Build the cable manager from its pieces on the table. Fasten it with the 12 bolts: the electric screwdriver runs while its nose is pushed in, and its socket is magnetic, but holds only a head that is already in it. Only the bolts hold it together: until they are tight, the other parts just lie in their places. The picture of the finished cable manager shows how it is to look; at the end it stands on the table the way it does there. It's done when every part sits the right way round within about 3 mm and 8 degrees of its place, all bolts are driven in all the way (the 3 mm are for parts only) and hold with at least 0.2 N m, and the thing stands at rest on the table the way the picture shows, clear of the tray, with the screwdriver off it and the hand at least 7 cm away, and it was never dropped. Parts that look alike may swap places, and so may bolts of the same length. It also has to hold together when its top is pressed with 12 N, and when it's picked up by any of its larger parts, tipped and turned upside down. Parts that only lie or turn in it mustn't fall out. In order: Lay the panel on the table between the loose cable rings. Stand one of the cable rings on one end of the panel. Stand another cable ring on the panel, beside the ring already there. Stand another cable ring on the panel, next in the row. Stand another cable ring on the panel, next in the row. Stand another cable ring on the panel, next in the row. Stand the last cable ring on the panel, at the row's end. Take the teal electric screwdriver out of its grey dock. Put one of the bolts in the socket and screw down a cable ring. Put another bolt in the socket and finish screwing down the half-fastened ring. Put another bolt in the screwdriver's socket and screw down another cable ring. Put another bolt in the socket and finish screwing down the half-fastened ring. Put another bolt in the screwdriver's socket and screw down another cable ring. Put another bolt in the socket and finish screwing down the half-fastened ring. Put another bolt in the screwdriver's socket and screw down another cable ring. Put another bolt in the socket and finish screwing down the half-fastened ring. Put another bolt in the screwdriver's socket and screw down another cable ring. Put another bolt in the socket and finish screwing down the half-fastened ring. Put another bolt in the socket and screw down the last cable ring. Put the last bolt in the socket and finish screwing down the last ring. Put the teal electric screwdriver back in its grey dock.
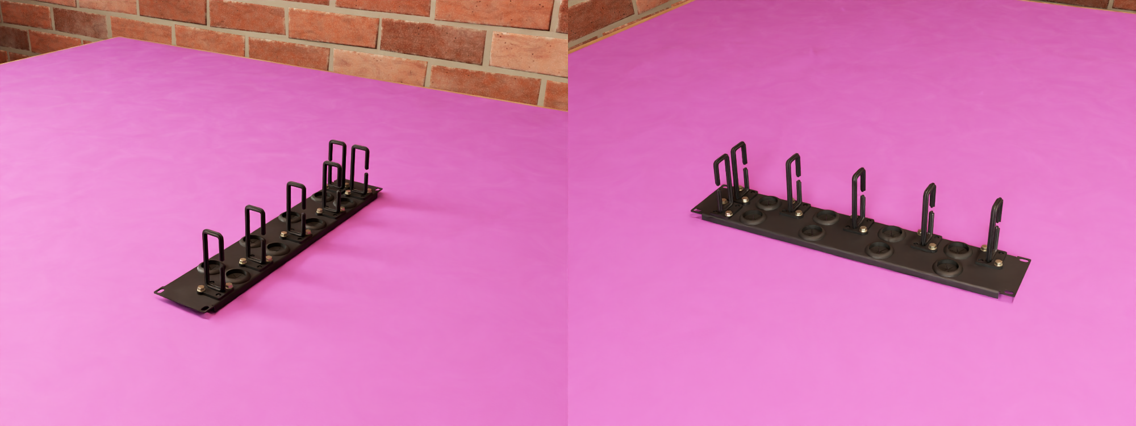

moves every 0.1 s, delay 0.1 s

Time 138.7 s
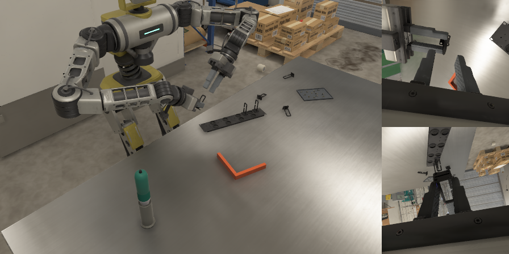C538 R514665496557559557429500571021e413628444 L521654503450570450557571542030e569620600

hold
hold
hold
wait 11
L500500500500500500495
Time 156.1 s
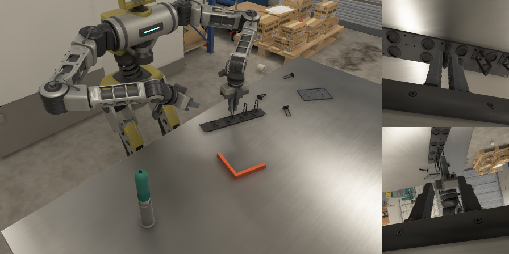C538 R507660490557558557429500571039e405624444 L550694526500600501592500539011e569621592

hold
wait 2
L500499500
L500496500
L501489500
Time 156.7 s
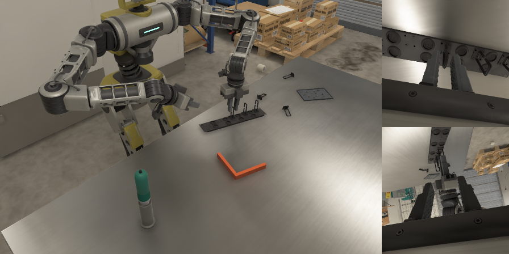C538 R507660490557558557429500571039e405624444 L550694526500600501592500539018e569621592

L503482500500497500504
L508479502500490500500
L514479504500481500500
L522482505500471500500
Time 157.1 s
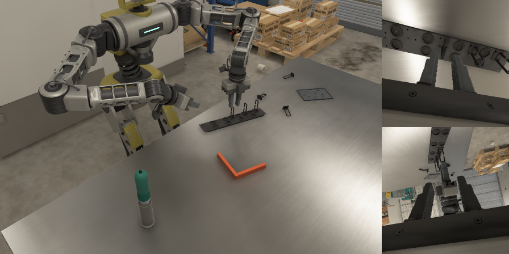C538 R507660490557558557429500571039e405624444 L551687526500600501589500546022e569618594

L527487505500463500503
L531493505500459500500
L533497506500459500503e500496509
L535500507500459500500
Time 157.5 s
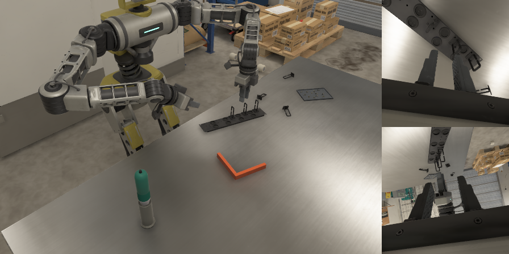C538 R507660490557558557429500571039e405624444 L563681528500600500554500584025e569616599

L535501507500459499503
L534502508500458499500
L534504508500458499503
L535506507500458500500
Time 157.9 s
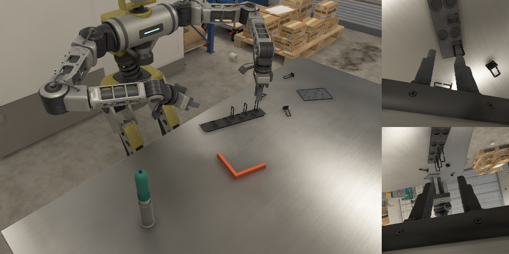C538 R507660490557558557429500571039e405625444 L578682531500600501494499600031e569616602

L536507506500458500503
L536508507500458499500
L534508507500458499503e500501495
L532509507500458499500
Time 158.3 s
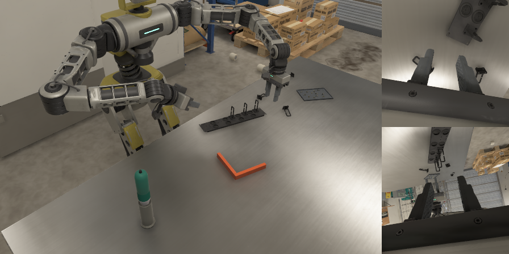C538 R507660490557558557429500571039e405625444 L594684534499600500435499576037e569617601

L531511505500458499503
L528516505499459500500
L525518505499462499500
L519514503500471499500
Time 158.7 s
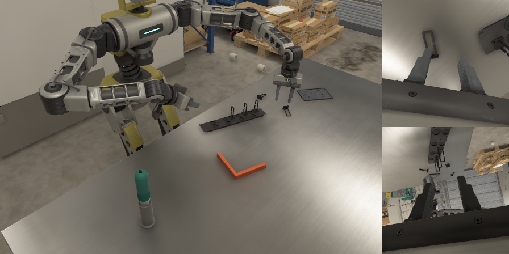C538 R507660490557558557429500571039e405625444 L607690537499600500402499522043e569620596

L513508501500481500500
L507504501500491500500
L502501500
hold
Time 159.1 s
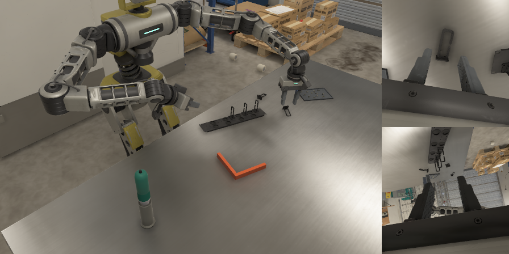C538 R507660490557558557429500571039e405625444 L613694538499600500400499490043e569622592

hold
hold
hold
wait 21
L500501500500500500491
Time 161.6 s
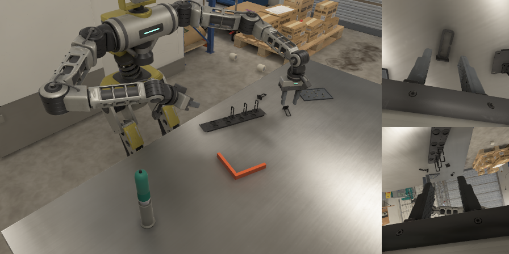C538 R507660490557558557429500571039e405625444 L613694538500600500400500491043e569622592

L498505500
L497510500500500500484
L497516501
L497519501500501500500
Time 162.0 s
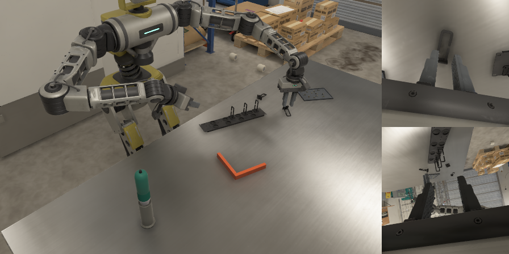C538 R507660490557558557429500571039e405625444 L612697538500600500400500491023e569623592

L498517500
L499513500
L499509500
L499508500
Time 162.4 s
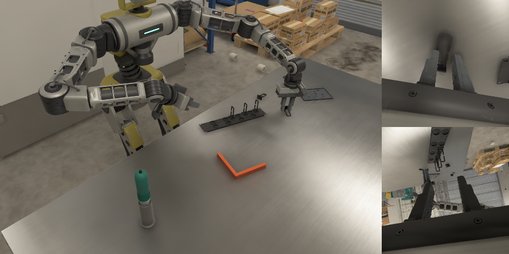C538 R507660490557558557429500571039e405625444 L612703538500600499400500491023e568626591

L499508500
L499508500500500500478
hold
hold
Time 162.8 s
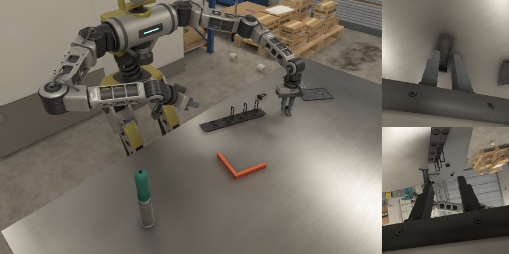C538 R507660490557558557429500571039e405625444 L612703538501600500400501491005e568626592

hold
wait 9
R501500499499500500500 L498506500
R501500499496496497500 L498502500
R501500500491492493503 L497496499
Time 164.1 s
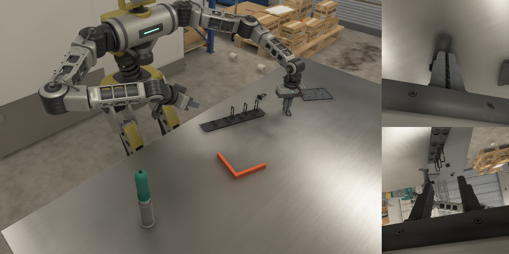C538 R507660490558559557429500571039e405625444 L612703538501600500400501491004e568626592

R500499500485485487500 L491488496499502503500
R500498500479479481497 L484481492497504503500
R500498500476476479500 L472482487495507505500
R501498501475474478496 L461485483493510507500
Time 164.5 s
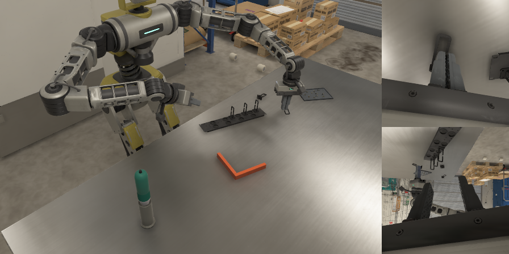C538 R507659489557560556419528551040e405626444 L608699536498600497400498494004e568624594

R501498501475474478500 L455485482491512507500e500493515
R500498501475474478500 L454485482491512507500
R499498501475473478500 L454484481491511507500
R500499500475473478500 L455485481490511506500
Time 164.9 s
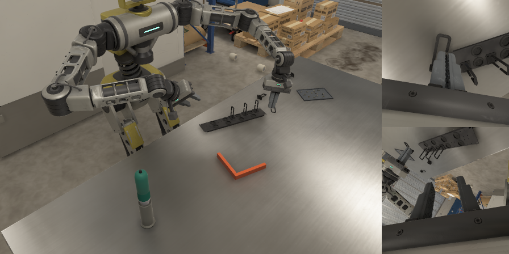C538 R507658490555562555422562508036e406626445 L592693530489599488401490510004e568622601

R500498500475473478503 L455485481490511506500
R500497500475472478497 L453486482490512506500
R500497500476472479500 L454487481489511506500
R500497500476472479500 L455487480489511505500
